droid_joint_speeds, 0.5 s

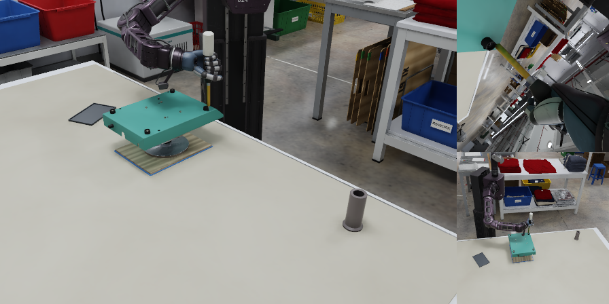R joints 28 56 -29 85 -40 59 4, 534 -211 254, 84 53 -9, -54 83 -10, 0, tips 29 54 86, 17 32 57, 5 30 57, -8 27 53, -18 26 51. Torso joints 710. Base. Camera 1664 -489 705, -83 22 -51, 25 97 1

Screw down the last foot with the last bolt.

[0.00, 0.01, 0.01, -0.02, 0.01, 0.03, -0.01, 1.00, 0.000, 0.000, 0.000, 0.000, 0.000, 0.000, 0.000, 0.000, 0.000, 0.000, 0.000, 0.000, 0.000, 0.000, 0.000, 0.000, 0.000, 0.000, 0.000]
